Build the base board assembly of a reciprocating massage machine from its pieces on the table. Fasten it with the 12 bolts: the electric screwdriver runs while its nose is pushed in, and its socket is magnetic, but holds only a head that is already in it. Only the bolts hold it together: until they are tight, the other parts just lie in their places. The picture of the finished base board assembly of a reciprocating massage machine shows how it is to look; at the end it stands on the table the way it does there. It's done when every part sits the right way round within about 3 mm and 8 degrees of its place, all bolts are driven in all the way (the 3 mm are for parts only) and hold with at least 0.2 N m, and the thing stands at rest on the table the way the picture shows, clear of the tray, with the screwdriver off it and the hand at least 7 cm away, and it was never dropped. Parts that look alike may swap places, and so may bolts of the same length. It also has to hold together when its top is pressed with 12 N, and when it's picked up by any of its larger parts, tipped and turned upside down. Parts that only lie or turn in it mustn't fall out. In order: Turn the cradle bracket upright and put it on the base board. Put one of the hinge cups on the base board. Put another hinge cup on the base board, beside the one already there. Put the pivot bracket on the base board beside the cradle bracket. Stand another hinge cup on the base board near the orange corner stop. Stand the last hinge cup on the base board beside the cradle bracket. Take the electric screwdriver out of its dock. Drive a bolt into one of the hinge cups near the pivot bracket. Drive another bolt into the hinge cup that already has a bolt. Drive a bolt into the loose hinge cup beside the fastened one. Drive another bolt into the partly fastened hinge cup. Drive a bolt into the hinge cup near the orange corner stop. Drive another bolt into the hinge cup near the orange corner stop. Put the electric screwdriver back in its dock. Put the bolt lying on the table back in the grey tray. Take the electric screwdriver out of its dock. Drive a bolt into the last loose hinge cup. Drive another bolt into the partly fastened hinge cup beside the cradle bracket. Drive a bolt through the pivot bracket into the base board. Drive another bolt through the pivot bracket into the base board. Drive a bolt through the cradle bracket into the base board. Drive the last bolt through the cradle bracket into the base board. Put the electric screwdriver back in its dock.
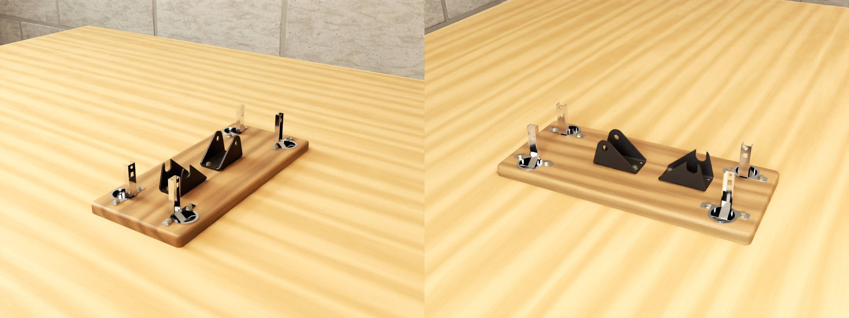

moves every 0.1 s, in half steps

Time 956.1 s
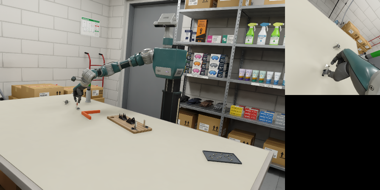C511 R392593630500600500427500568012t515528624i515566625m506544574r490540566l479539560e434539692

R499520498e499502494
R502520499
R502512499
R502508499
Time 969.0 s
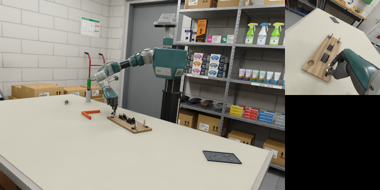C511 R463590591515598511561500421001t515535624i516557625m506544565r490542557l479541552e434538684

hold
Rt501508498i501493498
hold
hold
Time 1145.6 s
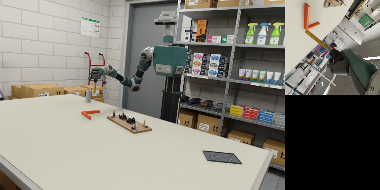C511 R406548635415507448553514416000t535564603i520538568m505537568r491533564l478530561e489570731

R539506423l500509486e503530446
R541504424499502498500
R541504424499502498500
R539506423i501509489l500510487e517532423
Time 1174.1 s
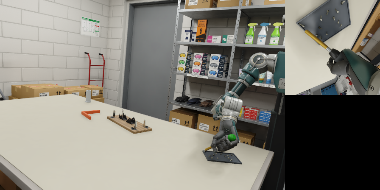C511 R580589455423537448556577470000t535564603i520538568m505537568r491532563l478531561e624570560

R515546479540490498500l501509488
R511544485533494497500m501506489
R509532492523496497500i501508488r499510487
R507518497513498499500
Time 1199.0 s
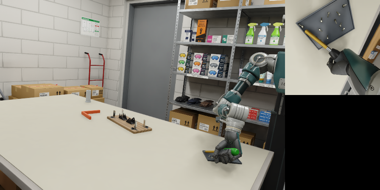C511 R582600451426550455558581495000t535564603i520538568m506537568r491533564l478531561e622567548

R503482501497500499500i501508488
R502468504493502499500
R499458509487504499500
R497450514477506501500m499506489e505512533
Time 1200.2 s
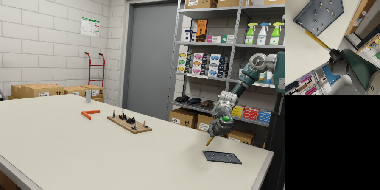C511 R575573466414517451549557434000t535564603i520538568m505537568r491532564l478531561e631575575

R486472549459520496500m501506489
R484476550460520493500
R484482550462520492500r499511489
R486490549465520493500i501508488
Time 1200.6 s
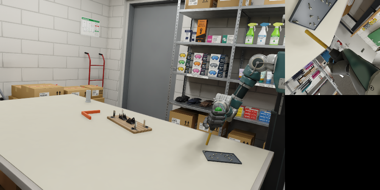C511 R571567477409508460540531414000t535564603i520538568m506537568r491532564l478531561e643579583

R490504543469518494500
R493518534477514492500
R496526521485510495500
R498522512492506497500
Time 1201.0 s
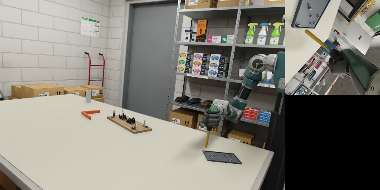C511 R569570485405506469532513406000t535564603i520538568m506537568r491532564l478531561e654581586

R501514506m500506489
hold
R504500500500500500500
hold
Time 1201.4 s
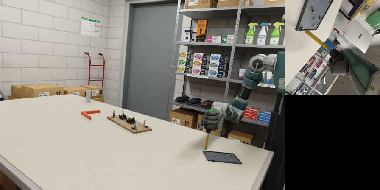C511 R568572486405506470531511405000t535564603i520538568m506537568r491532564l478531561e655581586

hold
Rl499511488
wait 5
R503498501499500498500
Rm499506489
hold
R502498499500500500500
hold
Rm500506489
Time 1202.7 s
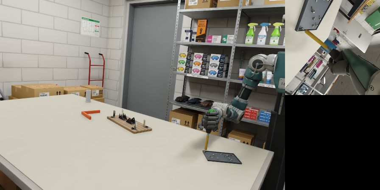C511 R569573486405506470531511405000t535564603i520538568m506537568r491533564l478531561e655581586

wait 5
Rm501506489
Rr499511490
hold
R503496501
hold
R503498501m500506489
hold
hold
hold
hold
Rr499511489
hold
hold
Rl498511488
hold
hold
Rl499511488
hold
Rr499510489
hold
Rm499506489
hold
hold
Rm500506489
hold
Rl500511488
Ri500508488
hold
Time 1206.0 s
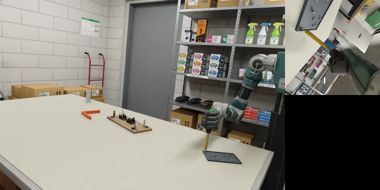C511 R569572486405506470531511405000t535564603i519538568m505537568r491533564l478531561e655581586

hold
Ri501508488
Rr499510488
Rl499511487
hold
Rm501506489
hold
hold
Ri502508488
Rr498511489
Rm500506489
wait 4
Rr499511489
Ri501508488
hold
hold
hold
Rl498511488
hold
hold
Rl499511488
Rr499511490
Rm499506489
hold
hold
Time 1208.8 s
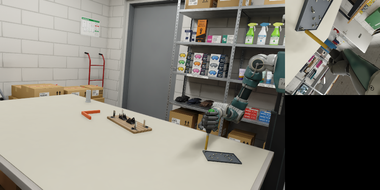C511 R569572486405506470531511405000t535564603i520538568m505537568r491533564l478531561e655581586

Rm500506489
hold
hold
Rl500511488
hold
hold
hold
hold
Rr499510489
Rm501506489
hold
hold
Rl499510488
Rm500506489
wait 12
Ri500508488
hold
Rm499506489
Ri501508488
hold
Rm500506489
hold
hold
hold
hold
Ri502508488
hold
Rm501506489
hold
hold
hold
hold
Rm500506489
hold
Ri501508488
hold
hold
hold
hold
Rr499510488
hold
hold
hold
hold
R503502501
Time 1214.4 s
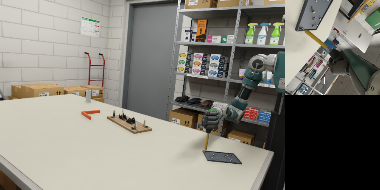C511 R569572486405506470531511405000t535564603i520538568m506537568r491532563l478531561e655581586

R503508501r498511489e504502500
R503510501500500500500
R502508499m499506489
R502504499
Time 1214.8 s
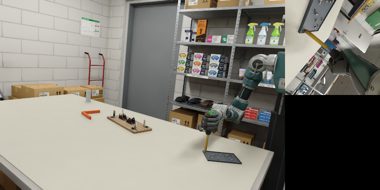C511 R568575486405505470531511405000t535564603i520538568m505537568r490532563l478531561e656582586

R503500501r499511489
R503500501m500506489
hold
hold
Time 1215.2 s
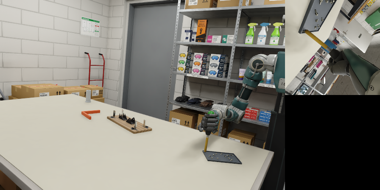C511 R568575486405506470531511405000t535564603i520538568m505537568r491532563l478531561e656581586

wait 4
Rm501506489
hold
Rr499511490
hold
hold
hold
Rm500506489
hold
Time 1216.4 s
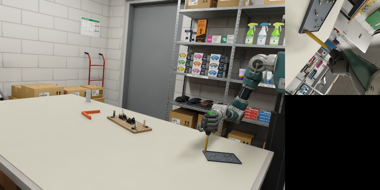C511 R568575486405506470531511405000t535564603i520538568m506537568r491533564l478531561e655581586

hold
R504500498l500511487
hold
R506502498
R507502495
R506502493
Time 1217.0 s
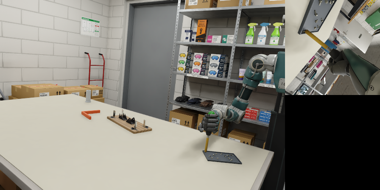C511 R569575485405506470531511405000t535564603i520538568m506537568r491533564l479531561e656582586

Rr499511489
R502502499
R498500501
R497500503
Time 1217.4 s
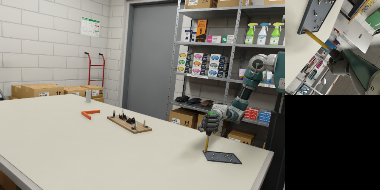C511 R569575485405506470531511405000t535564603i520538568m506537568r491533564l479531561e655582585

R496500506l499510488
hold
R499498503
R501496502
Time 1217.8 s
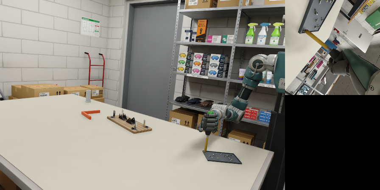C511 R568575485405507470531511405000t535564603i520538568m506537568r491533564l478531561e655581586

R501492502
R502486499502498504500
R505478491506496504500
R510472478516494506500
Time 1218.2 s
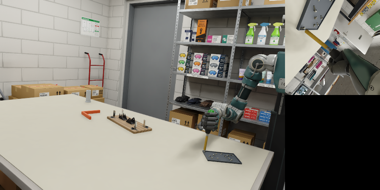C511 R568573485405505469532513406000t535564603i520538568m506537568r491533564l478531561e653581586

R514474466525492509500
R520488455534488509500e464498467
R524504449541486511500
R524516444543484510500r499510489
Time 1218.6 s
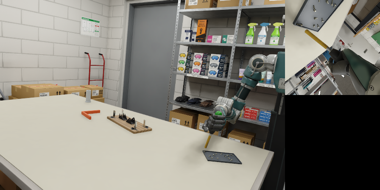C511 R571571475407506463537538415000t535564603i520538568m506537568r491533564l478531561e646581579

R523524442545484509500
R522532445549486508500
R522536449549486508500
R522540454548486506500i500508488e468484440
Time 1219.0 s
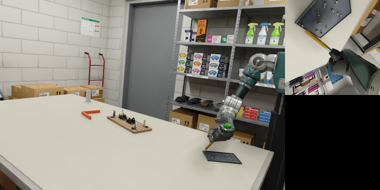C511 R576580462412515456541571442000t535564603i520538568m506537568r491532563l478531561e636578569

R521544458549488503500
R520548461549490503500m499506489
R516548467546490502500i501508488
R513546475539492501500
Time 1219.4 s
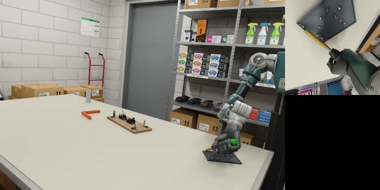C511 R580591454414528457542587474000t535564603i520538568m505537568r491533563l478531561e631574555

R510540483530494500500m500506489
R509528492519498498500
R506516498510500498500
hold
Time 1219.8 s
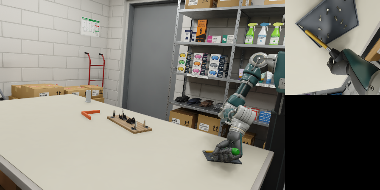C511 R581597452415533459542590485000t535564603i520538568m505537568r491533563l478531561e630572549

hold
Ri502508488
hold
Rm501506489
hold
hold
hold
hold
hold
Ri501508488
Rm500506489l500511488
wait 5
Rl499510488
hold
hold
hold
hold
Rm499506489
hold
hold
hold
hold
Rm500506489
hold
hold
Rr498511490
Rl499511489
Rm501506489
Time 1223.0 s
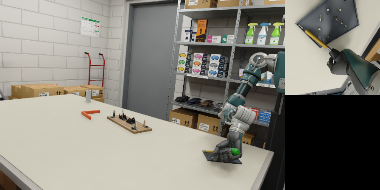C511 R581597452415533459542589485000t535564603i520538568m505537568r490533564l478531561e630572549

hold
hold
Rr499510489
Rl499510488
hold
hold
hold
Rm500506489
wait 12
Rr500511489
Ri501508488l500510488
hold
hold
hold
Rm499506489r499510489
hold
Rr498510489
hold
hold
Rm500506489
hold
hold
hold
Rm501506489
hold
Rl499510488
Rr499511490
hold
hold
hold
hold
hold
hold
hold
hold
Rm500506489
hold
hold
hold
hold
hold
hold
Rr499510489
hold
hold
hold
Rl500510487
hold
Rm499506490
hold
hold
Rl500511488
hold
Rm500506489
hold
hold
hold
Rm501506489
Rl499510488
hold
hold
Ri502508488r499511490
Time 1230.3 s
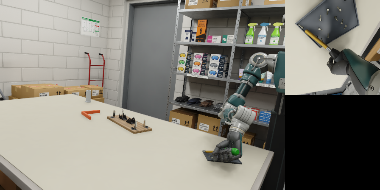C511 R581597452415533459542589485000t535564603i520538568m506537568r491533563l478531561e630572549

hold
hold
Rm500506489
Ri501508488
hold
Rl499511489
hold
hold
hold
hold
hold
hold
hold
Rl499510488
Ri501508488m499506489
hold
hold
hold
Rr498510489
hold
Rm500505489
hold
hold
Rm501506489
hold
Rl500510488
Rr499510489
hold
hold
hold
hold
Rm500505488r499511490
hold
hold
hold
hold
hold
hold
hold
Rm500506489
hold
hold
hold
hold
hold
hold
hold
hold
hold
Rr499510489
hold
hold
hold
hold
hold
hold
hold
hold
hold
hold
hold
hold
Rl499510488
hold
hold
hold
hold
Rr499511490
hold
hold
hold
Rm500506490
hold
hold
hold
hold
Rl500510488
hold
Rm500506489
hold
hold
hold
hold
hold
hold
hold
hold
hold
hold
hold
Rr499510489
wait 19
Rr498511490
hold
Rm500505488
Rl499510488
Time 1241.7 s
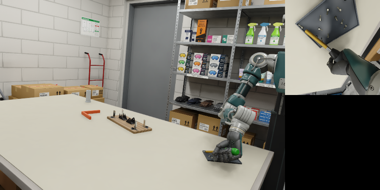C511 R581597452415533459542589485000t535564603i520538568m505537568r490533563l478531561e630572549

hold
hold
R503498501500502504500
R500498504497504512500
R501498506494506516500
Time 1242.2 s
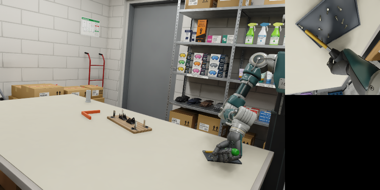C511 R580597452413529460538591483000t535564603i520538568m505537568r490533563l478531561e631573550

R499496509494508516500r499510489
R501498506497506512500
R501498506
R501498506m500506489
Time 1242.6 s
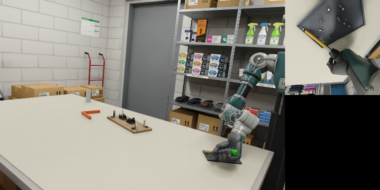C511 R580597454409520463529593479000t535564603i520538568m505537568r490532563l478531561e633574552

R501498506
R501498506
R501498506
R501500506
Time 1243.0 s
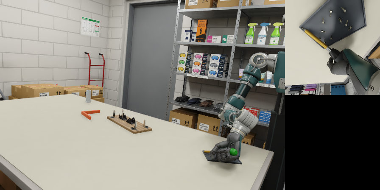C511 R579597455409520463529593479000t535564603i520538568m505537568r491532563l478531561e632574553

R501500506l500511488
R501494506495504509500e511508506
R499490507490510522500m501506489r500511490
R499486509489514531500
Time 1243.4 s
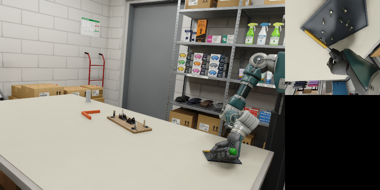C511 R579595456407512466521594475000t535564603i520538568m505537568r491533563l478531561e635576554

R501486508488516533500
R502494506494506516500
R503506501502492490500
R501512497508486473500
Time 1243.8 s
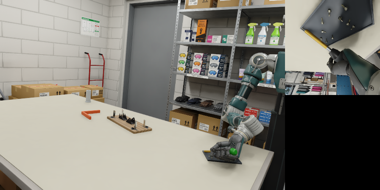C511 R579593457404500471509595471000t535564603i520538568m506537568r491533563l478531561e636577554

R503514497512484467500m500506490r498511490
R503516497512484467500
R506514498512484467500
R508514499511482465500l499510488
